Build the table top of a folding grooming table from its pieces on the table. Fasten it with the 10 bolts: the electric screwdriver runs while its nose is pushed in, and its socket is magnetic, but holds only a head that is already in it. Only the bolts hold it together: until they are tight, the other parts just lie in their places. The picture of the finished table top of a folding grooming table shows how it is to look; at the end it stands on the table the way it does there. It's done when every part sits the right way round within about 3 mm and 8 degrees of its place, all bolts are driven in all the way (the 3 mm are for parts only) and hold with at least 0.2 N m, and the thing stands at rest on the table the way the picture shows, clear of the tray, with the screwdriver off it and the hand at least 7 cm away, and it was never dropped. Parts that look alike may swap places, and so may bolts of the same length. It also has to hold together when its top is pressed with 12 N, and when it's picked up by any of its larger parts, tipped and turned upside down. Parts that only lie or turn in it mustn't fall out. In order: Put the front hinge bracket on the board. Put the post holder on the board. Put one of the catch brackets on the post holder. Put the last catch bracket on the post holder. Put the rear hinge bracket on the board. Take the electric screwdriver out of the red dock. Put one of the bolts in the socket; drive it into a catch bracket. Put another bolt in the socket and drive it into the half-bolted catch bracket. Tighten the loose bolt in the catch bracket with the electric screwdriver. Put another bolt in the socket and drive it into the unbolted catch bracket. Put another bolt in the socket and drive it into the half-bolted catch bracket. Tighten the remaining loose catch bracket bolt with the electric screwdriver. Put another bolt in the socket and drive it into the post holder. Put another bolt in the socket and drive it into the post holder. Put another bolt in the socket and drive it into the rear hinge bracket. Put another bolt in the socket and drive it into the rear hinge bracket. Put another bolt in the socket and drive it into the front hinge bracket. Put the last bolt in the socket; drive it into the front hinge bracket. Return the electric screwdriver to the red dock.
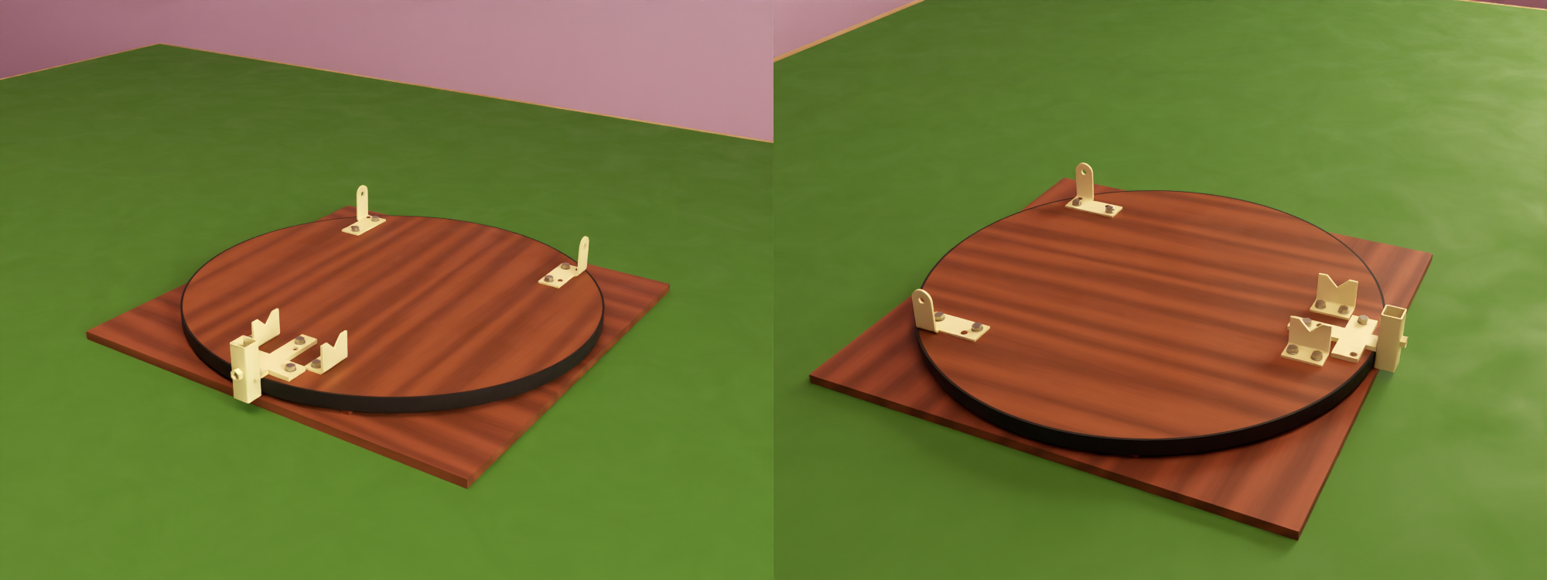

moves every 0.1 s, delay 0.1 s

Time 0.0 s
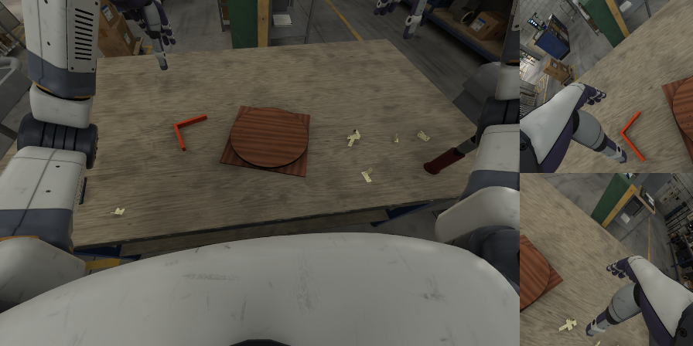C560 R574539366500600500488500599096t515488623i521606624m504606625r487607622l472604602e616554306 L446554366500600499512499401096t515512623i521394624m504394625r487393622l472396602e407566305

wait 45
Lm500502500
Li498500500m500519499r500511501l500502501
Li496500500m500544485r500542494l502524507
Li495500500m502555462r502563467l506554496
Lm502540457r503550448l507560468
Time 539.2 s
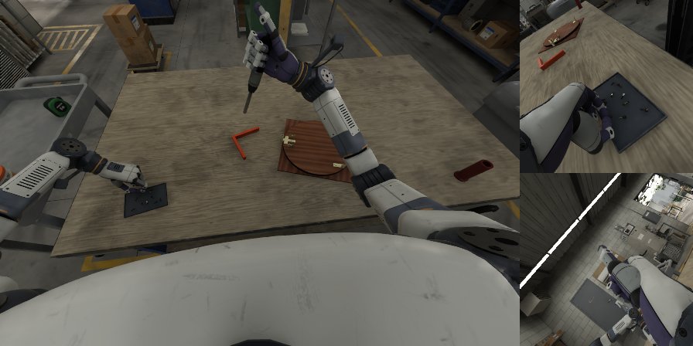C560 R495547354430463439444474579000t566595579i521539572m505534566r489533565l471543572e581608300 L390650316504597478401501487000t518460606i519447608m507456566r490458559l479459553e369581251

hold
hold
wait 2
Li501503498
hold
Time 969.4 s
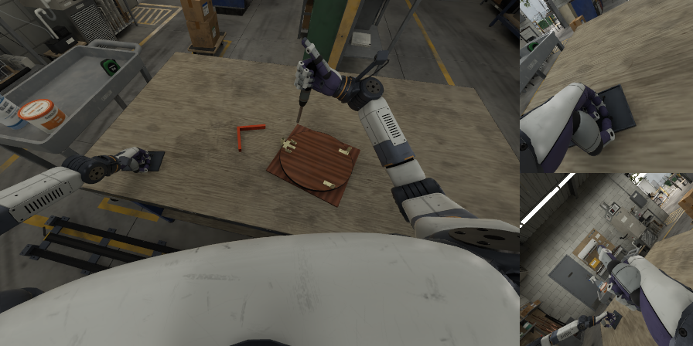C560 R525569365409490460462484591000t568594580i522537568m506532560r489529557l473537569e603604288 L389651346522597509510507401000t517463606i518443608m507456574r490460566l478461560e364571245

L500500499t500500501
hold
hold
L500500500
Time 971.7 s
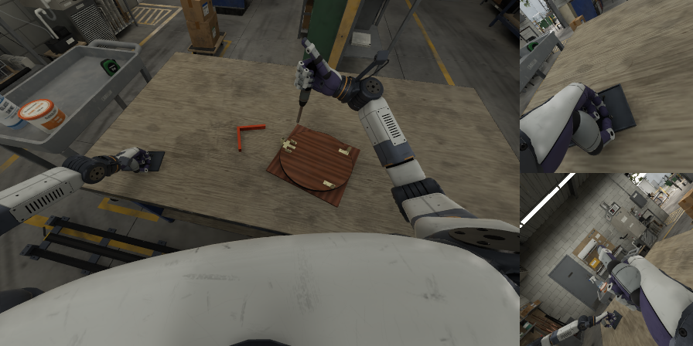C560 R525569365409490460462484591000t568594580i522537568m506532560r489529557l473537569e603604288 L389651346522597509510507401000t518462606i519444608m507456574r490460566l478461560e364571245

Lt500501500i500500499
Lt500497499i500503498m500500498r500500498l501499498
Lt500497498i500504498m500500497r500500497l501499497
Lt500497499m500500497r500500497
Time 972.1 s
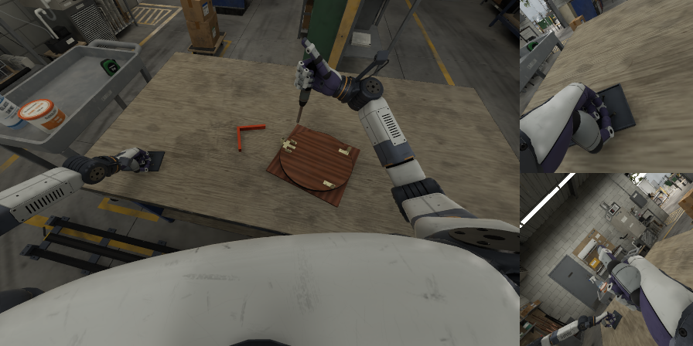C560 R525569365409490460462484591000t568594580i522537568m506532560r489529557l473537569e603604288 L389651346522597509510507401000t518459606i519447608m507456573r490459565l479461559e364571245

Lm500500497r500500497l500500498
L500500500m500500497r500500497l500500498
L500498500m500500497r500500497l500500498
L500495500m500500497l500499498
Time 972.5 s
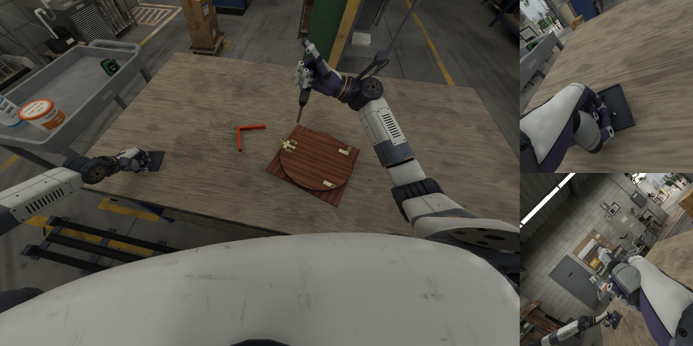C560 R525569365409490460462484591000t568594580i522537568m506532560r489529557l473537569e603604288 L389651346522597509510507401000t518459606i519448608m507456569r490460561l479460556e364571245

L500491500m500500497r500499498l500499498
L500490500
L500493500r500499499
hold
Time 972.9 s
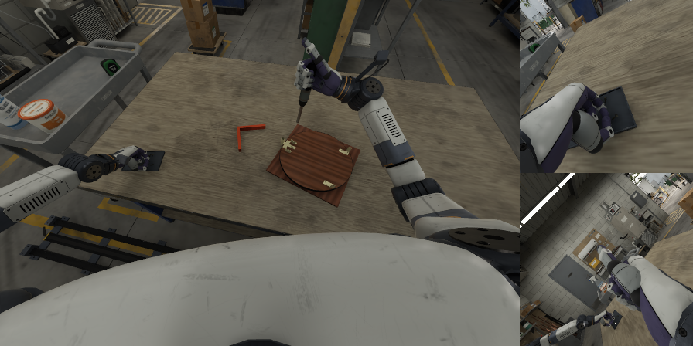C560 R525569365409490460462484591000t568594580i522537568m506532560r489529557l473537569e603604288 L389648346522597509510507401000t518459606i519448608m507456566r490459559l478459553e363569244

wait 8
Lt500500499i500500499m500500502r500500502l501500502
Lt500503500i500497500m500502504r500500504l500500503
Lt500505500i500495500m499500507r500501503l500500504
Lr500500502
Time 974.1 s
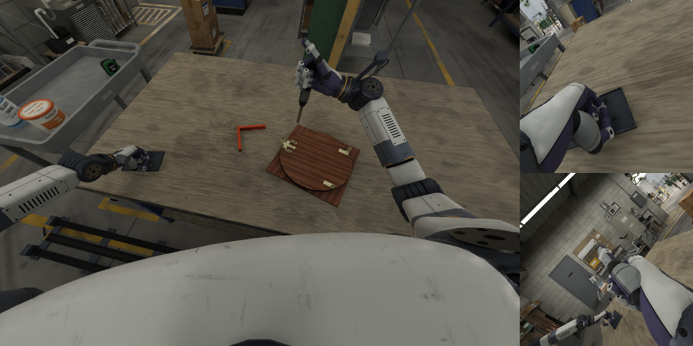C560 R525569365409490460462484591000t568594580i522537568m506532560r489529557l473537569e603604288 L389648346522597509510507401000t518461606i519446608m507457569r490459562l478459556e363569244

Li499497500m500499504r500500502
L499498499i499500500m500500502r500500502l500500501
L499493499r500500502l500501501
L497489500498500500500t500499500r500501502l501502502
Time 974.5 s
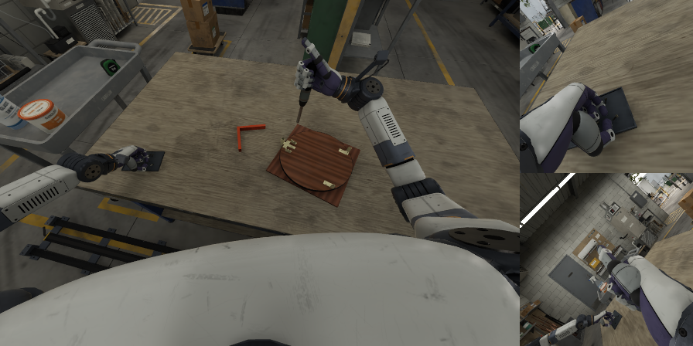C560 R525569365409490460462484591000t568594580i522537568m506532560r489529557l473537569e603604288 L389647346522597509510507401000t518464606i518442608m506457574r490459564l478459558e363569244

L495490499495501500500t500496498i500503498m500500499r500501500l501501500
L494493499494501499500t500493497i501506497m500500497r500500497l501500498
L496497499t501492496i502507496m500500497r500500497
Lt500502502i500498501m500500499r500500499l500500499
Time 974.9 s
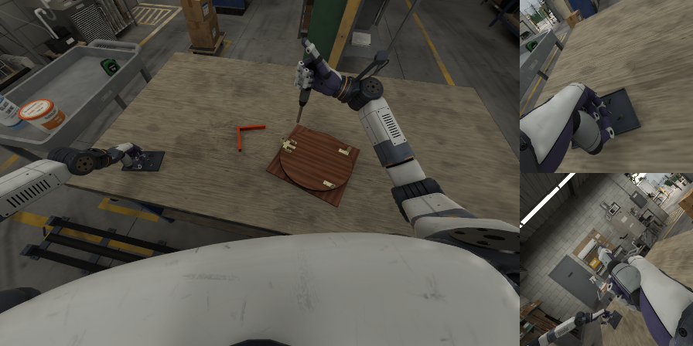C560 R525569365409490460462484591000t568594580i522537568m506532560r489529557l473537569e603604288 L387644345522597503509501400000t518459604i519446606m506457572r490460563l479461558e363567244

Li499497502m500500502r500500502l500500502
Li499497502m500500503
Lr500500502
Lr500500502
Lr500500501
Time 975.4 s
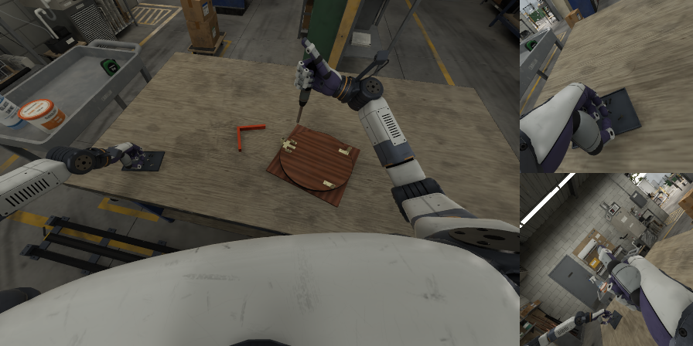C560 R525569365409490460462484591000t568594580i522537568m506532560r489529557l473537569e603604288 L387644345523597503509501400000t518462606i519443608m506457574r490460566l479461559e363567244

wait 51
R498498499500499500500 L500498500500499500500
R489492496500497503500 L501491500500494501500
R479484493501495507500 L502483499501488501500
R469477488501492510500 L503480499502483500500
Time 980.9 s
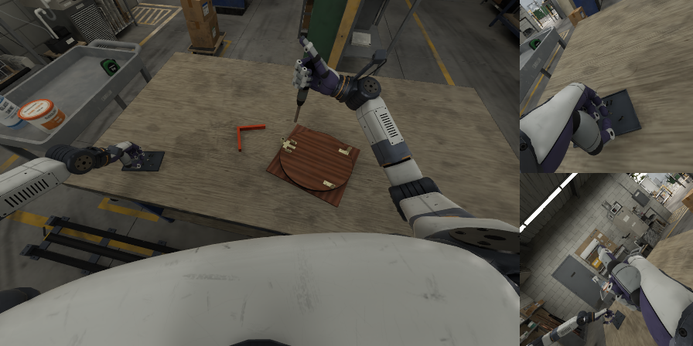C560 R522567364411487457460483590000t568594580i522537568m506532560r489529557l473537569e602605289 L387642345521598504514501401000t518462606i519443608m506457574r490460566l479461559e362567244

R463472485500491512500 L503485499503482500500
R461470484500490513500 L501499500502487500500
R463471485500491512500 L499514500501494500500
R467475487500492511500 L499520499500498500500
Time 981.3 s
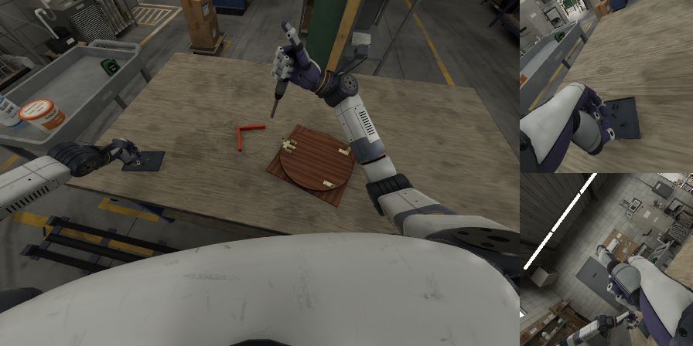C560 R508555358420472446452475584000t568594580i522537568m506532560r489529557l473537569e590609294 L388638346520597512534504406000t518462606i519443608m506457574r490460566l479461559e362566241

R472479489500493509500e474503509 L500516499
R478483491500495507500 L501508499
R483486493500496505500
R490492496
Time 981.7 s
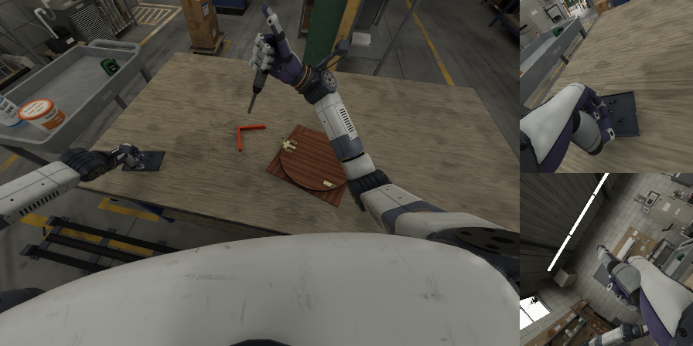C560 R497547354430463440448469580000t568594580i522537568m506532560r489529557l473537569e578611298 L388644345519597512535504406000t518462606i519443608m506457574r490460566l479461559e363568242

hold
R500499499501500500500
hold
hold
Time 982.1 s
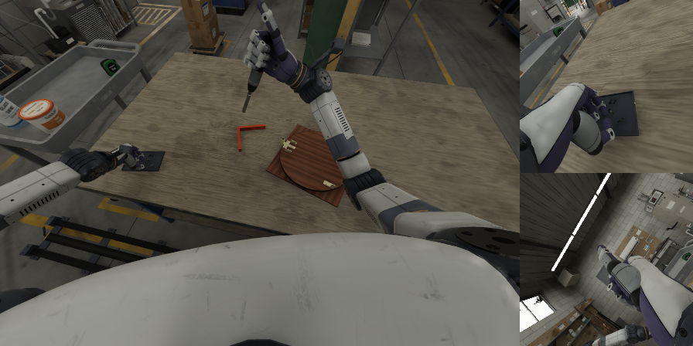C560 R496545353431462438448468579000t568594580i522537568m506532560r489529557l473537569e576611299 L388644345519597512535504406000t518462606i519443608m506457574r490460566l479461559e363568242

R500500500 L500500500
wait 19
L501501500
L506505502
L510510504500499500500
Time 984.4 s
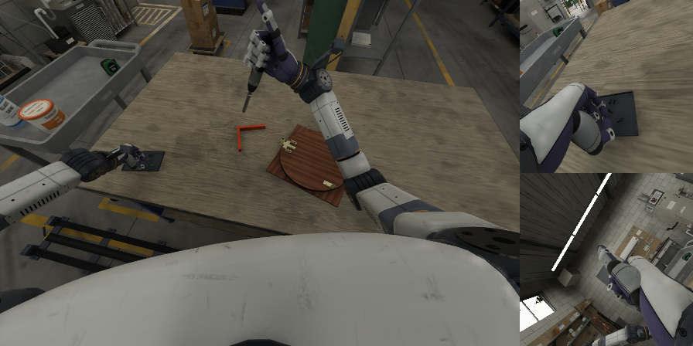C560 R496546353431462438448468579000t568594580i522537568m506532560r489529557l473537569e576611299 L388644345519597512535505406000t518462606i519443608m506457574r490460566l479461559e363569242

L509513503
L505513502
L501509500
hold
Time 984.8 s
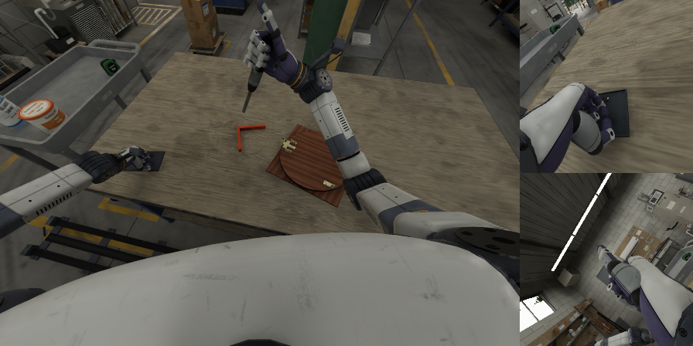C560 R496546353431462438448468579000t568594580i522537568m506532560r489529557l473537569e575611299 L391649346519597512536504407000t518462606i519443608m506457574r490460566l479461559e364572244

hold
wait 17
L501502500
L501504500
L500505500
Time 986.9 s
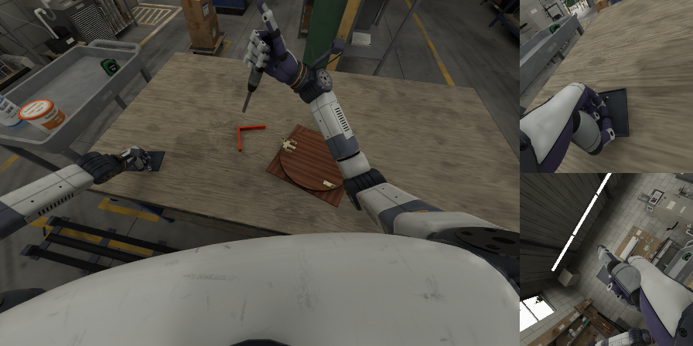C560 R496546353431462438448468579000t568594580i522537568m506532560r489529557l473537569e576611299 L391650346519597512536505407000t518462606i519443608m506457574r490460566l479461559e365573245

L499505500
L500506500
L500505500
L500500499
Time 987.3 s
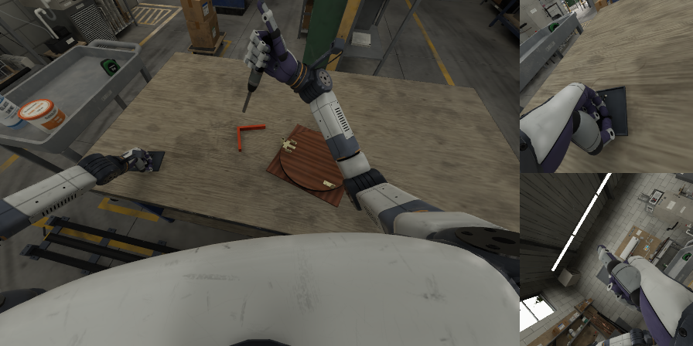C560 R496546353431462438448468579000t568594580i522537568m506532560r489529557l473537569e576611299 L391651347519597512536505407000t518462606i519443608m506457574r490460566l479461559e365574245

hold
L500500500
hold
hold
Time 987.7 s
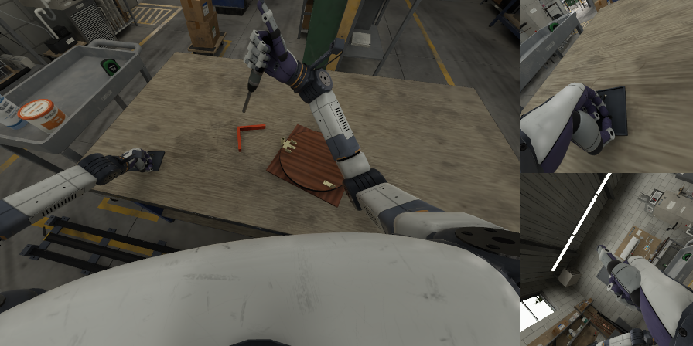C560 R496546353431462438448468579000t568594580i522537568m506532560r489529557l473537569e576611299 L391651347519597512536504407000t518462606i519443608m506457574r490460566l479461559e365574245

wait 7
Lt499501501
hold
hold
hold
hold
hold
Lt500501500
hold
hold
hold
L500501500
L500502500t500496500i500505500
hold
Lt500496500i501505500
Lt500500499i500501499
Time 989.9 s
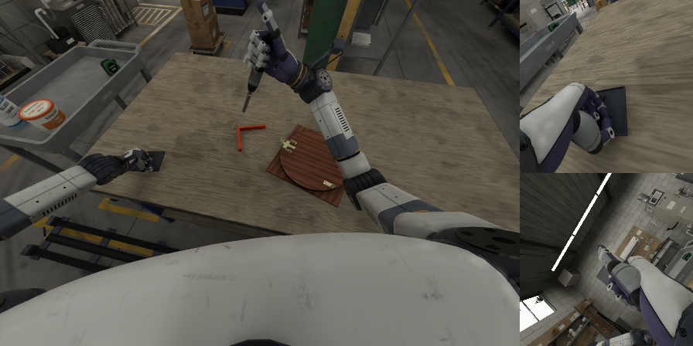C560 R496546353431462438448468579000t568594580i522537568m506532560r489529557l473537569e575611299 L391651347519597512536504407000t518460606i519447608m506457574r490460566l479461559e365574245

Lt500498498i500503497m500500498r500500498l500500499
Lm500500497r500500497l500500497
L500500500t500497499m500500497r500500497
L500498500m500500497r500500497l500500498
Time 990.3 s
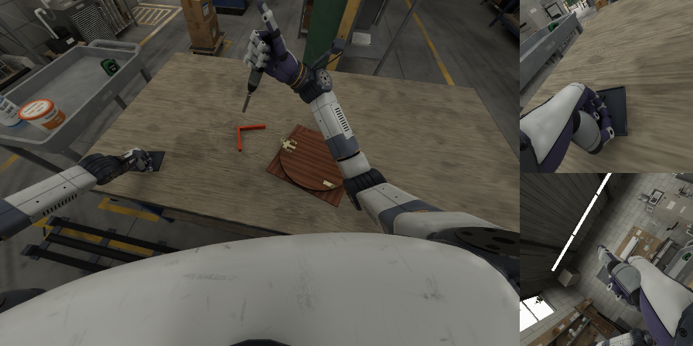C560 R496546353431462438448468579000t568594580i522537568m506532560r489529557l473537569e575611299 L391652347519597512536504407000t518460606i519447608m506457572r490460564l479460558e365574245

L500495500m500500497r500500497l500500498
L500491500m500500497l500499498
L500490500m500500497r500499498l500499498
Lm500499498
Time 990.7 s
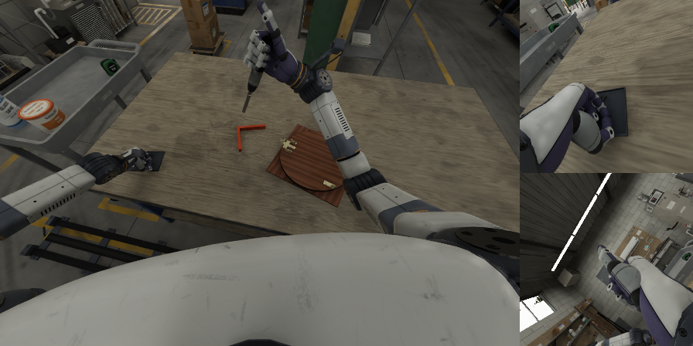C560 R496546353431462438448468579000t568594580i522537568m506532560r489529557l473537569e576611299 L391650347519597512536504407000t518460606i519447608m506457569r490460561l479460555e365573245

Lm500499498r500499499
Lr500499499l500500499
hold
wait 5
Li500503499
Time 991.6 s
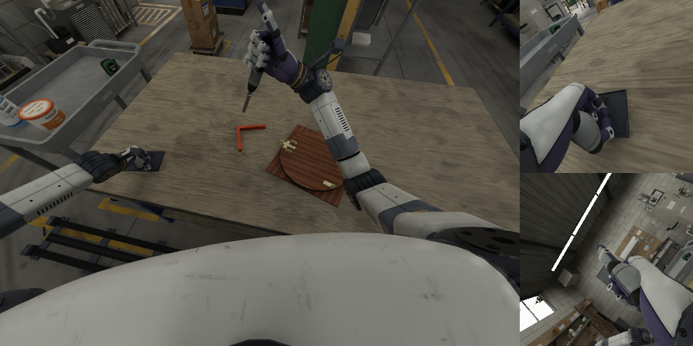C560 R496546353431462438448468579000t568594580i522537568m506532560r489529557l473537569e576611299 L391648347519597512536505407000t518460606i519447608m507456566r490458559l478459553e364573244

hold
hold
hold
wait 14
L500493500
